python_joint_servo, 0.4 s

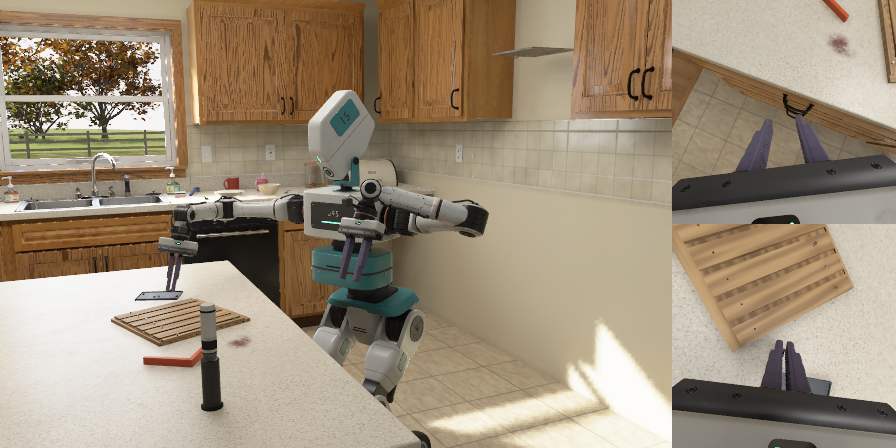R joints 84 73 -79 97 86 -72 157, 537 -403 57, 37 11 -92, 70 -69 19, 6. L joints 107 69 -80 131 -91 93 62, 419 268 171, 42 0 -91, 0 -100 0, 40. Torso joints 217. Base. Camera 1758 1255 594, -78 -60 -16, -61 79 -1
right.servo_j([1.457, 1.270, -1.386, 1.686, 1.493, -1.258, 2.732])
right.gripper.move(0.006)
left.servo_j([1.860, 1.204, -1.399, 2.289, -1.590, 1.630, 1.076])
left.gripper.move(0.040)
torso.move(0.217)
base.move(0.000, 0.000, 0.000)

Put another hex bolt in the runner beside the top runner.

right.servo_j([1.379, 1.371, -1.402, 1.948, 1.548, -0.905, 2.788])
right.gripper.move(0.000)
left.servo_j([1.857, 1.204, -1.401, 2.291, -1.594, 1.628, 1.078])
torso.move(0.219)
